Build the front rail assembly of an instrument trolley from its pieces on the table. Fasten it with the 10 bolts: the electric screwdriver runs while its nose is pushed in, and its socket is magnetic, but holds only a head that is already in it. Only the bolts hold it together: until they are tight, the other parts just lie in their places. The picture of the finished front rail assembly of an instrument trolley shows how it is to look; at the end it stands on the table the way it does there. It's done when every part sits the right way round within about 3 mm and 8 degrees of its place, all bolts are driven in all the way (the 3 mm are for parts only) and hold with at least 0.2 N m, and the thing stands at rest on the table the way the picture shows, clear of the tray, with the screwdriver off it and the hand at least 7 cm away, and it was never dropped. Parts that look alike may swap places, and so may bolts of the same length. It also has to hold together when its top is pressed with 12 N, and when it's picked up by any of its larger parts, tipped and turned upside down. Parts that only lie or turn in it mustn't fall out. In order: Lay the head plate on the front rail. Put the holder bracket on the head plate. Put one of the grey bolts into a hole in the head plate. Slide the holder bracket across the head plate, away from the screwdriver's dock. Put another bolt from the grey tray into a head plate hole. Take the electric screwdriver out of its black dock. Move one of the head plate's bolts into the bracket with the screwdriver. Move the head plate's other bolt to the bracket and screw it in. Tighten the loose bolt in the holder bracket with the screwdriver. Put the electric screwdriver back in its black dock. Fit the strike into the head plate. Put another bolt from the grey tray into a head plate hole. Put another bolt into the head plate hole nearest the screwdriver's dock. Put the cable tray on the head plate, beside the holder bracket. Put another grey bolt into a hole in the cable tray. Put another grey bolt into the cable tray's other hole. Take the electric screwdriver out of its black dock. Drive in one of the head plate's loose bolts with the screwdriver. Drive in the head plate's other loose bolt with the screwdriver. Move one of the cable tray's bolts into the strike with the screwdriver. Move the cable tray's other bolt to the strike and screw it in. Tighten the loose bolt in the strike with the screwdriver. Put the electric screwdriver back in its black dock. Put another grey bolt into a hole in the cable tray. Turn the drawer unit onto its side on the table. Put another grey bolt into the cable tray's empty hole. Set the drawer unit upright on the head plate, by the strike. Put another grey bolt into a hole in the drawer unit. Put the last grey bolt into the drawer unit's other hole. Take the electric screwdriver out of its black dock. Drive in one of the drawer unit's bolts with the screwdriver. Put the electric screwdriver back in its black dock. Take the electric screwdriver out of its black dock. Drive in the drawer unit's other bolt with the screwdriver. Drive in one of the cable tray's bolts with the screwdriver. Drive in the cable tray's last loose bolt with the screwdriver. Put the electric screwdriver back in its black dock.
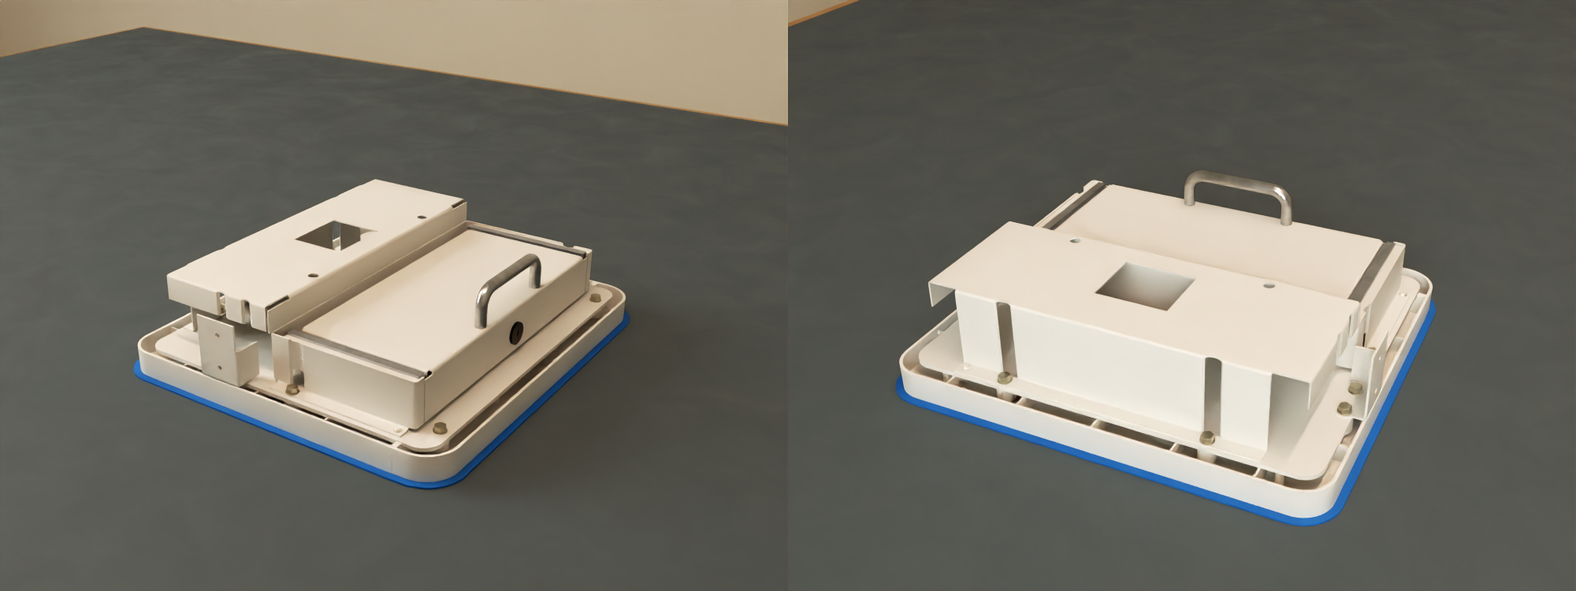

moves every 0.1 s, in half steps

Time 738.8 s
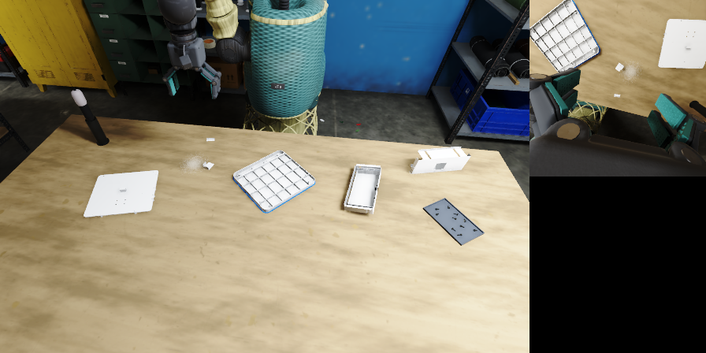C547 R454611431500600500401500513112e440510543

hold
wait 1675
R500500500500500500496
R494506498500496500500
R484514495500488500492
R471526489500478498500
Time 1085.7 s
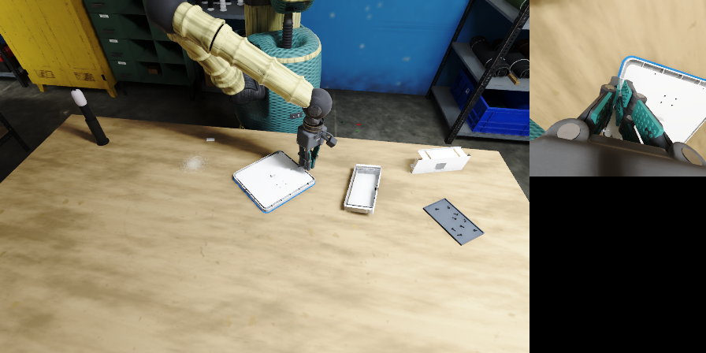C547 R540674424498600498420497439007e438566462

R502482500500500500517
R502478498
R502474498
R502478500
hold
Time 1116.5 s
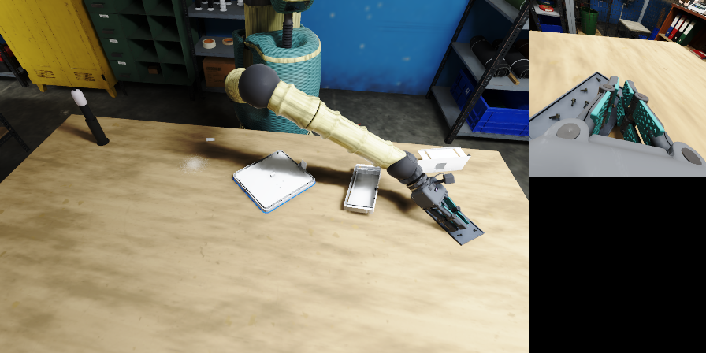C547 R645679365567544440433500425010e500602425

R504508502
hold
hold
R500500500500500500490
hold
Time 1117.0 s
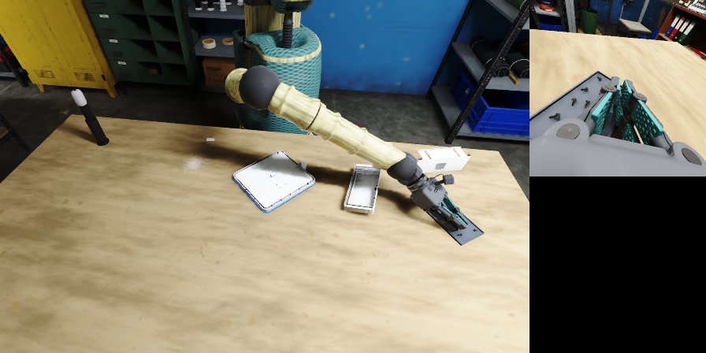C547 R646679365567544440433500425006e501603424

hold
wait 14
R500494500
R500484500
R500468500
R500450500e505456528
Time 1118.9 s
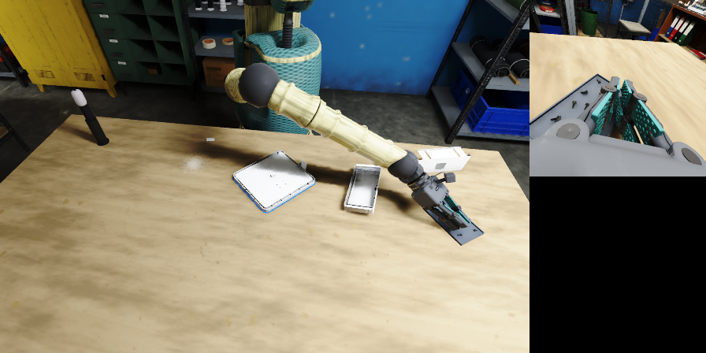C547 R646676365567544440433500425006e500601425

R500444502
R500442502
R500454500
R500470498
R502484498
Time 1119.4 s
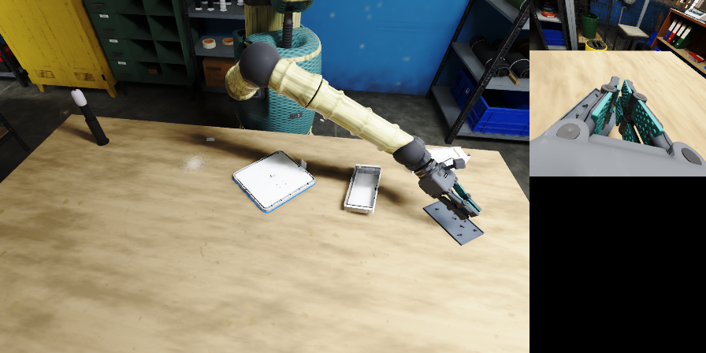C547 R646663365567544440433500425006e501590433

hold
R500498500
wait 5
B500500499
R494500498 B500500494
R478500489500502500500 B500500485
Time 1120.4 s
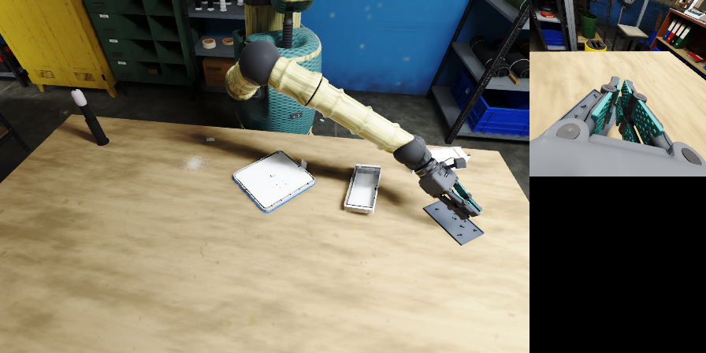C547 R644663364566544440433499426006e500590433

R457498476500506500500 B500500474
R439498469500508500500 B500500463
R433498471500508500500e456494498 B500500454
R435498473500508500500 B500500446
R439498477502508500500 B500500438
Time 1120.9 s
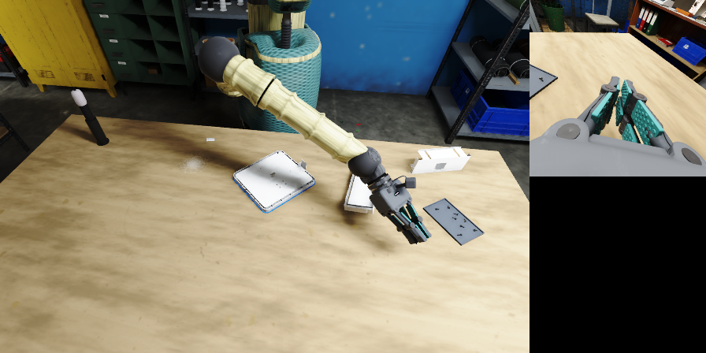C547 R596662343551544427418499442006e469589438

R441500483502508500500 B500500432
R446500489500506500500 B500500427
R456500494500506500500 B500500424
R468500499e484496507 B500500421
R476498501500504500500 B500500420
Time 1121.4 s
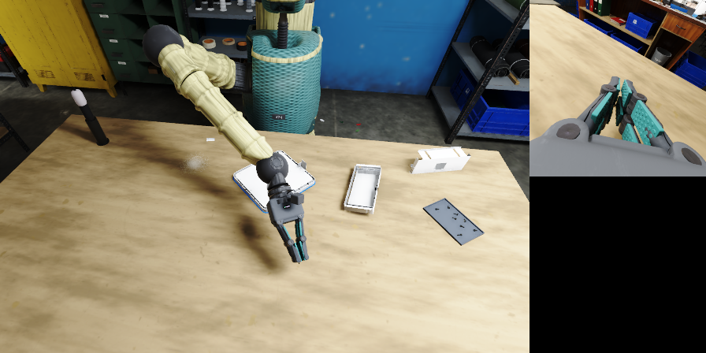C547 R517663331525545414404500472006e427589461

R484498501 B500500421
R496500500 B500500423
R510500498 B500500427
R522500495500498502500 B500500432
R530500491500496502500 B500500438
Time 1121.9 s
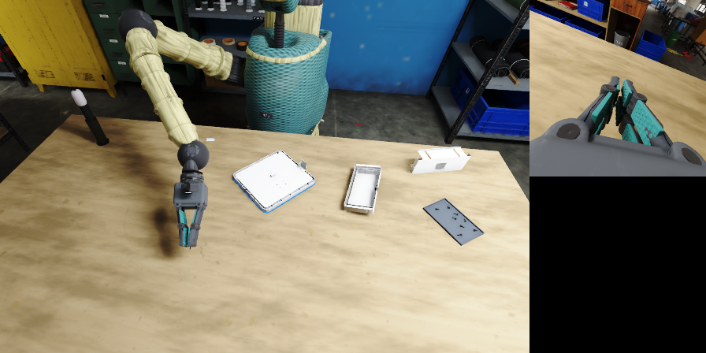C547 R450663343499545411400500501006e400589493

R539500488500496500500 B500500445
R547500484500496500500e525500481 B500500453
R555500481500494500500 B500500463
R563500475500492500500e533500472 B500500473
R567498471500490500500 B500500484
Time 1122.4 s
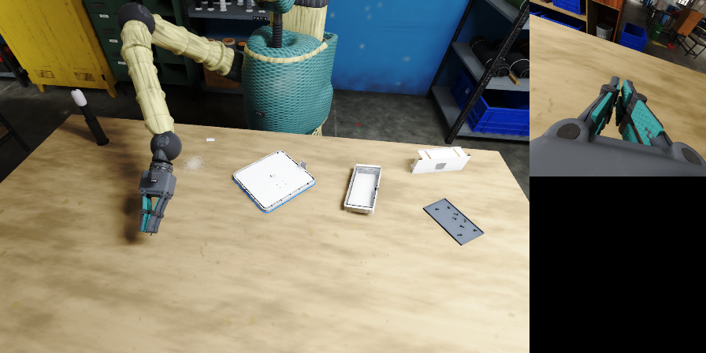C547 R427663352490545411401500511006e396589507

R572500469500490500500
R567500471500492500500
R551500480498494500500
R533498490e517500487
R512498495500498500500
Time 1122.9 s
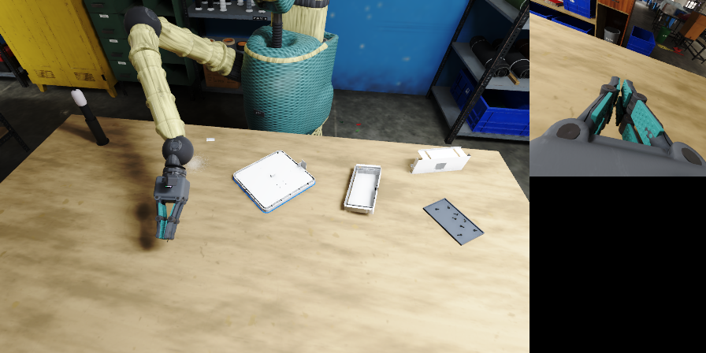C547 R440663346495544410400500506006e403590501

hold
hold
hold
hold
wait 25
R502500502
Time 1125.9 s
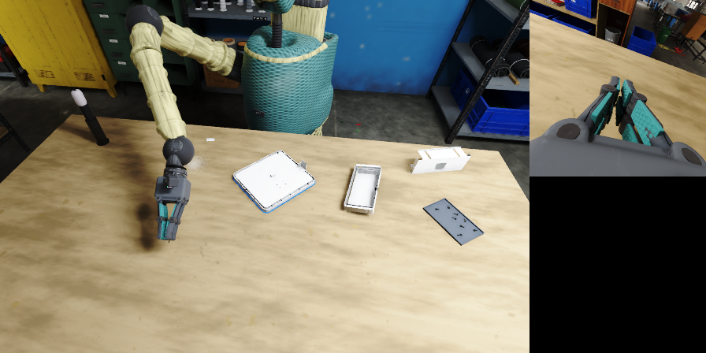C547 R440663346495545411400500505006e404589501

R505498512504506496500
R509496528508514490500
R516494547513520487500
R521494563519524485500
R525494573525524485500
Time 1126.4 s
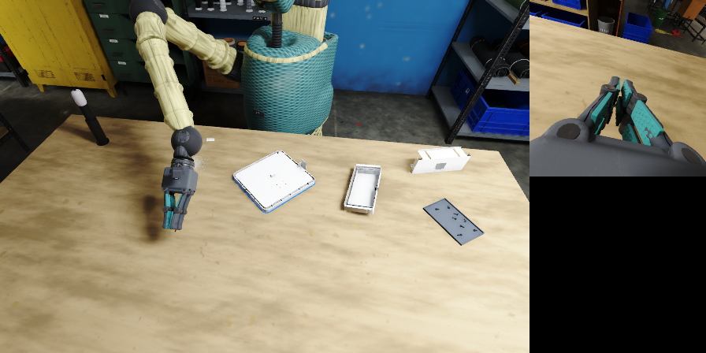C547 R443662356488553416402508519006e410580506

R530494582527524485500e540444536
R534498586531522487500
R536500588533518488500e504472532
R542500590533516486500
R538502590535514486500e483492525
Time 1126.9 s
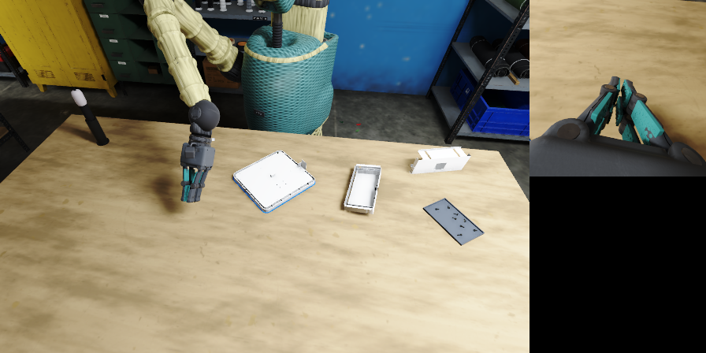C547 R452661379482574436409512540006e415569515

R540504588537514486500
R540506586535514486500e477504513
R538506580535512484500
R535504572535512484500
R535502562533514484500
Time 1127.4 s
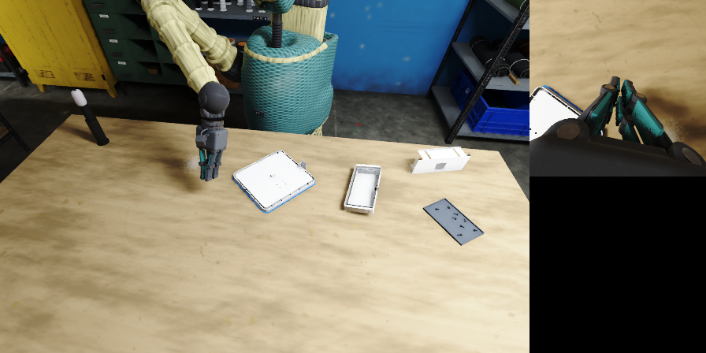C547 R462662401487592464416510554006e410569519

R537504556533516484500e486514489
R536504548531518481500
R532506538529518481500
R533508530529520481500
R529512519529522481500e491530470
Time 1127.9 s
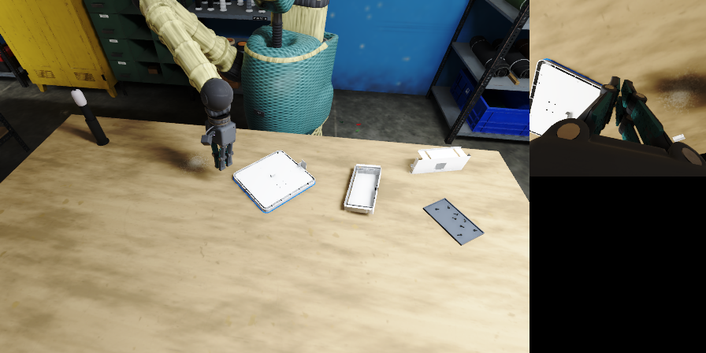C547 R471663414499600491428505569006e409572516

R523524513527522481500
R522532509525520483500
R516542505517514489500
R508548498508506494500e493526476
R502544500502502498500
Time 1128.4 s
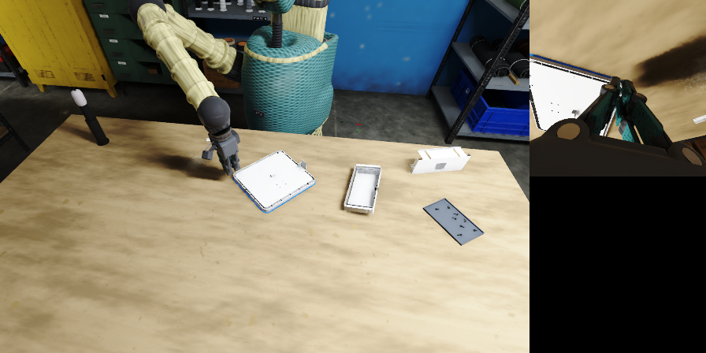C547 R475673416511599509440499580006e407580508

R500536502
R500518504
hold
R500500500
hold
hold
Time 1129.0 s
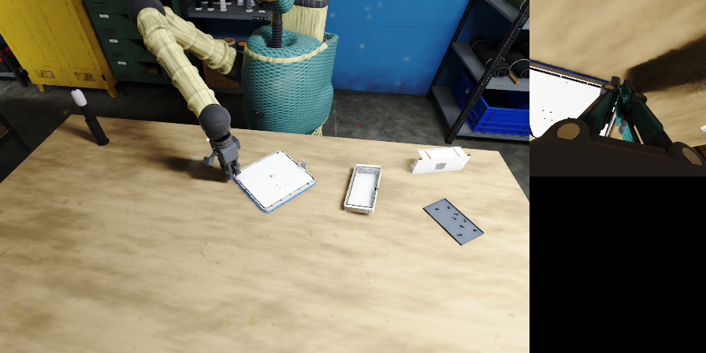C547 R475678416511599509440500580006e407582506

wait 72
R502502500
R504504502
R504508502
R504508502
R502506500
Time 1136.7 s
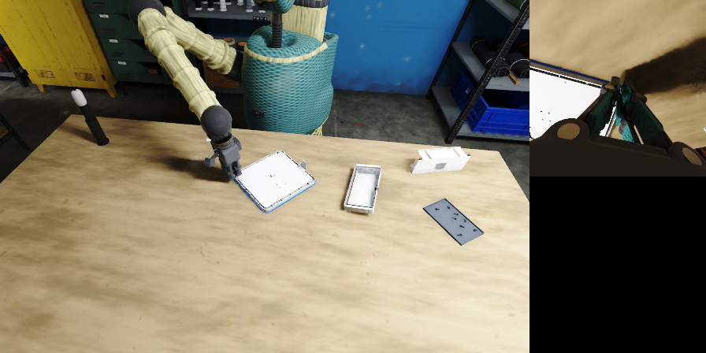C547 R476679416511599509440500580006e407582506

hold
R500502500
hold
R502500502
Re496504498
hold
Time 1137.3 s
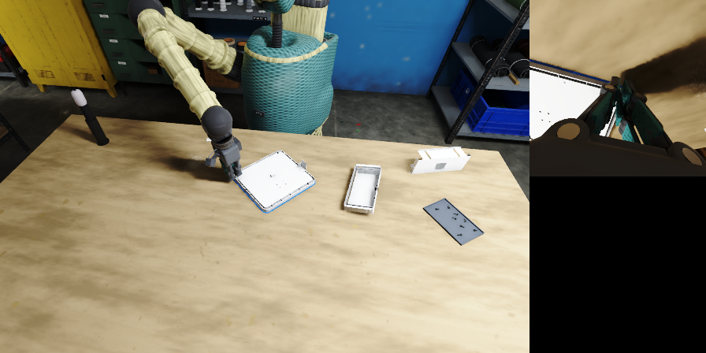C547 R476680417511599509440499580006e407582506

R500502500
hold
hold
hold
R500500500
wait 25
R500500500500500500514
R500500500500500500504
hold
hold
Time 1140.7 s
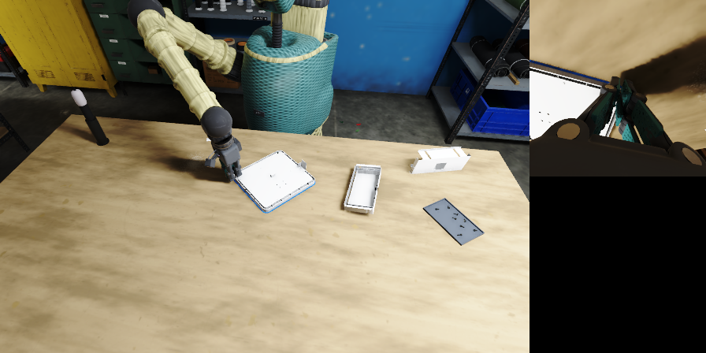C547 R476680417511599509440500580009e406583506

hold
hold
hold
hold
hold
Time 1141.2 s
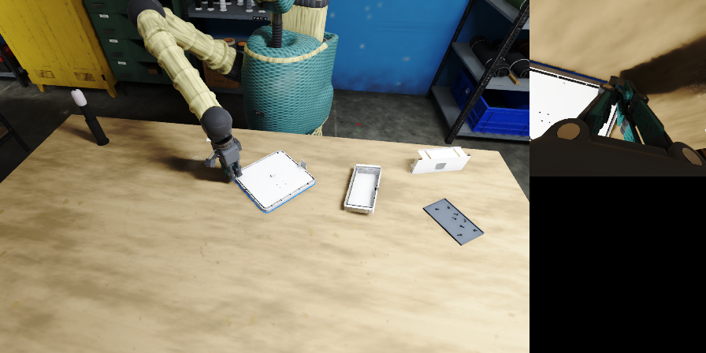C547 R476680417511599509440500580010e406583506

hold
hold
hold
hold
hold
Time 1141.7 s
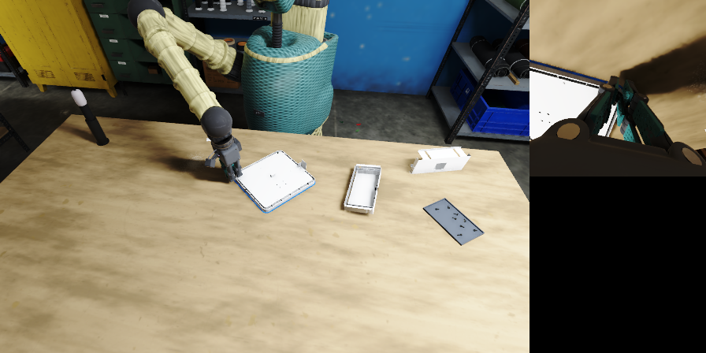C547 R476680417511599509440500580010e406583506

hold
hold
hold
hold
hold
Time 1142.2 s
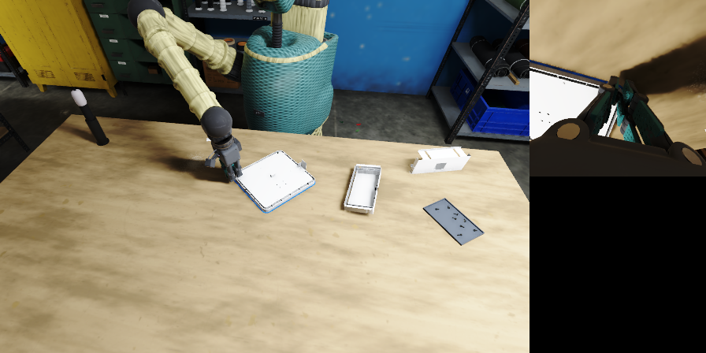C547 R476680417511599509440500580010e406583506

hold
hold
hold
hold
hold
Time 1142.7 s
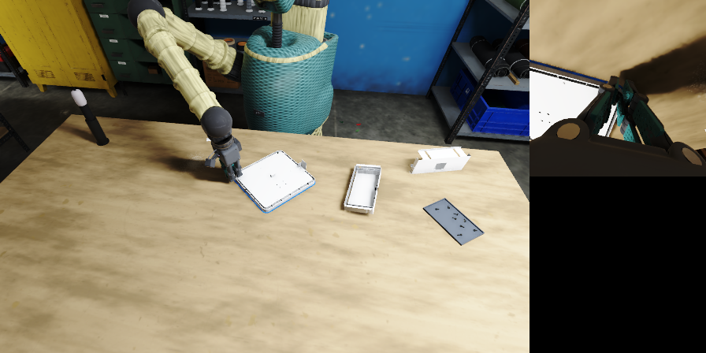C547 R476680417511599509440500580010e406583506

hold
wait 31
R500498500
R500490500
R498476500
R492458500498498502500
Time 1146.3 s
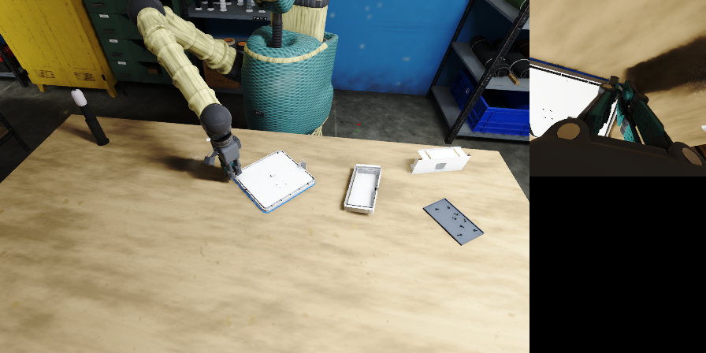C547 R476677417511599509440500580010e406582506

R488448499492496506505e501476526
R484454505483494511500
R477470511475490517503
R475480515471488521500
R475484517471488521500e513452559
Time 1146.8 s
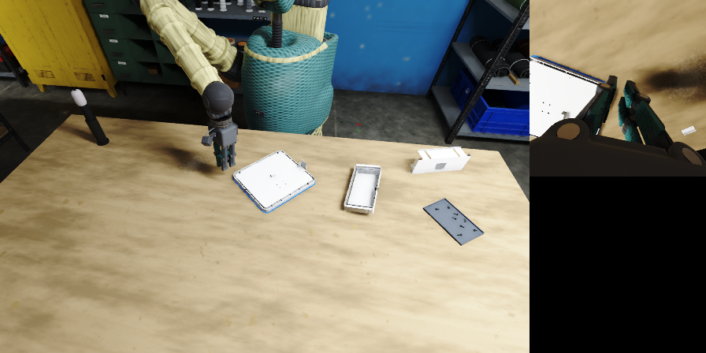C547 R470667419497599489433506574015e408571518

R475484515469488521500
R473482515469488519504
R473478517469488519500e511458565
R469478517469488519500
R467478518469488517500
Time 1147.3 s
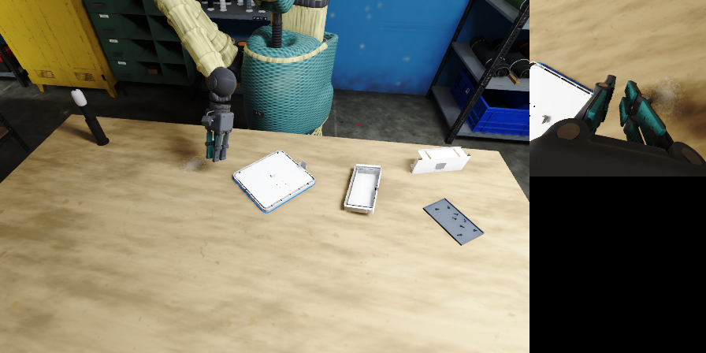C547 R462662423484590460423514562019e412559535

R467476520469488517505
R463474520471486519500e517466571
R459472522471484519500e499478570
R453470528475482519503e455502568
R446468532479478519507e417526568
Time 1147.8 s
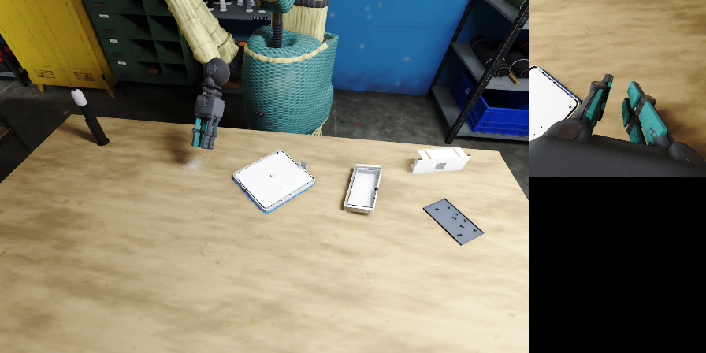C547 R451654429479573435412515545030e411553555

R436466531485474521500e416530576
R432462531493474522504e428526581
R436462531503474524500e421540572
R433466529513476525500e421548560
R429472525519480523503e424554546
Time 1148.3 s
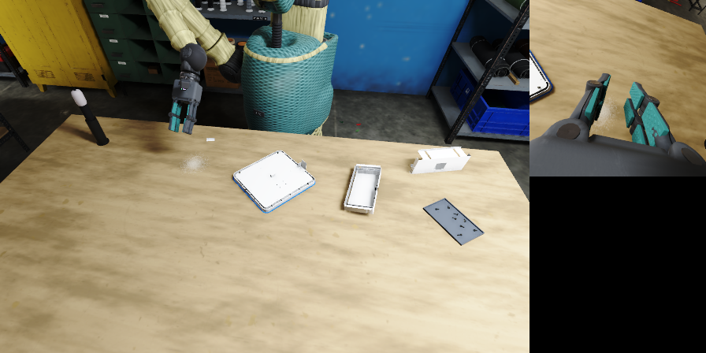C547 R432645437481569430403495522038e388563574

R431472525523482523506e442544537
R431474529527486523500
R432474531527490523503e489510529
R433472529529492523500
R425474529531496521503
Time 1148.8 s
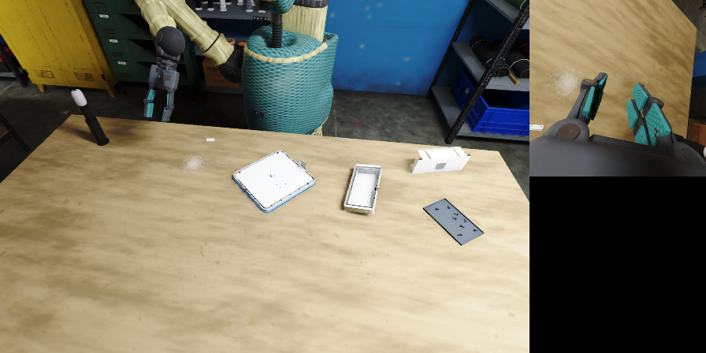C547 R413638445473580446404471506048e379570584

R421470528533500520500e506494506
R416468530533504520504
R410468532533508516500e508492498
R406464532532510509500
R404466532530512503500e500500498
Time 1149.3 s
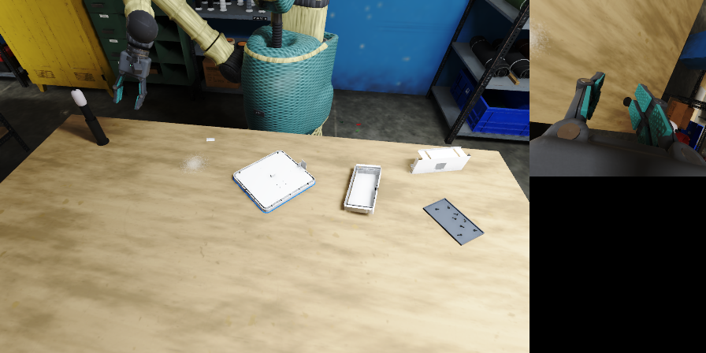C547 R389629454461588472409459499053e379570586

R404468532528514499503
R407472530522516491500e490510496
R407472526519516485500
R403474525517514479500e476522493
R405474524513514475500
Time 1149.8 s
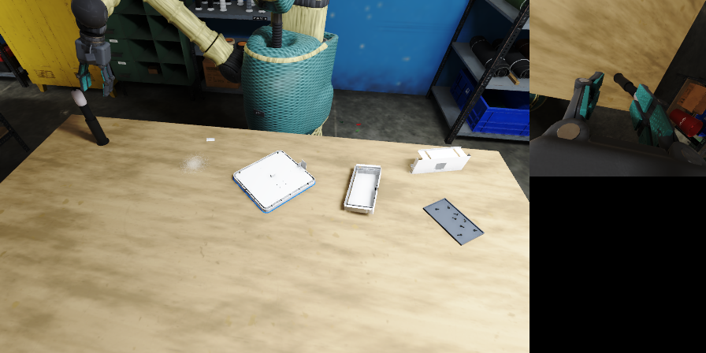C547 R363622461472596494404472503056e375574586

R407472524509514470500e472530491
R411474524507514470500
R417486522505512470500
R431498517503510474500e471532489
R459514510501506484500
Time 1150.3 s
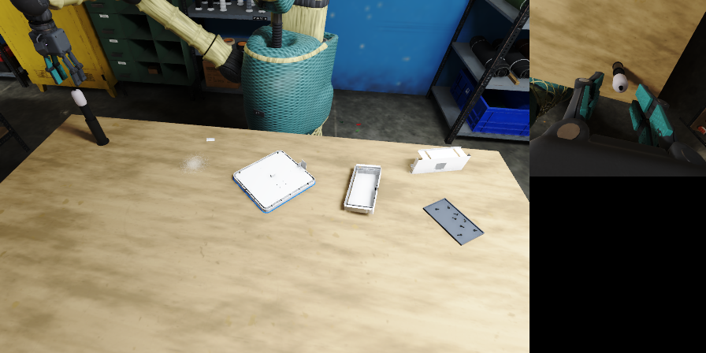C547 R341618467499600500401499513056e367582583

R486522505
R500512502
hold
hold
hold
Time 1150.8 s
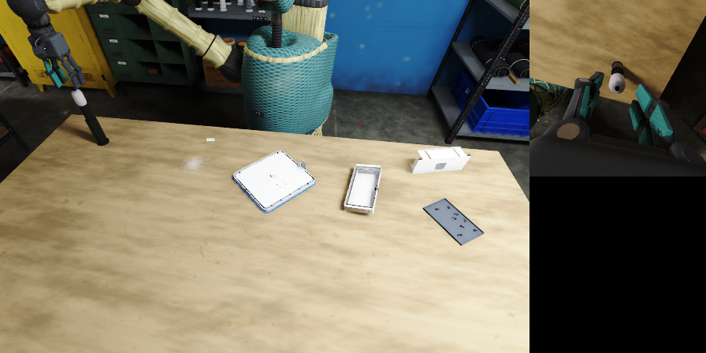C547 R340621468500600500401500513056e366584584

hold
hold
hold
hold
hold
hold
R502500500
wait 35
R500502498
R500512500
R500526500
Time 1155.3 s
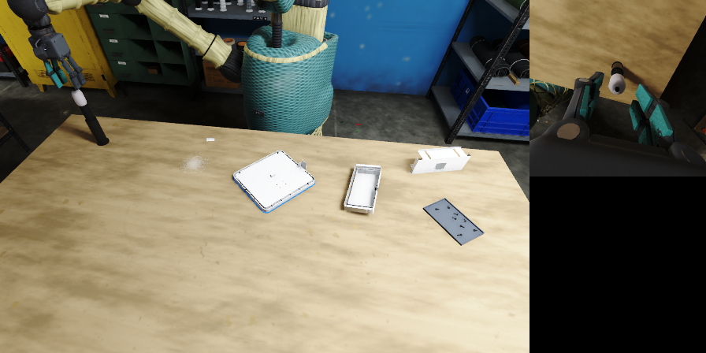C547 R340622467499600500401499513056e365585584

R500538502
R502542502
R502540502
R502538502e488518507
R504536500
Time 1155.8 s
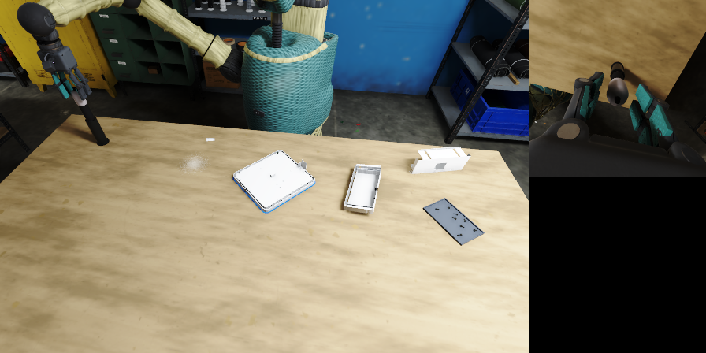C547 R340633468499600500401499513056e363588586

R504530500
R504522498
R502516498
hold
R502502500
